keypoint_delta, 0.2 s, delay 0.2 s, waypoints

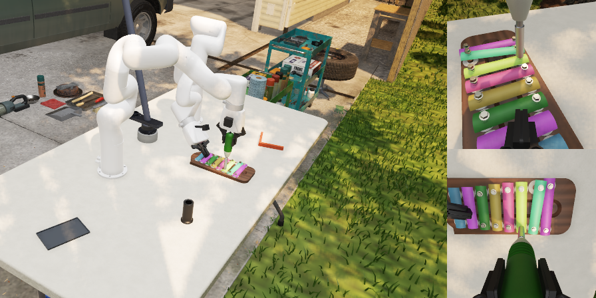R 129 828 1549, 0 100 0, 90 0 -43, 36. L 33 961 1641, 58 56 -59, -71 -1 -70, 0. Camera 1010, 6 49 87, 99 -12 0

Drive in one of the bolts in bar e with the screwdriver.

R499507498511500500493499508 L502504502496501498502501505
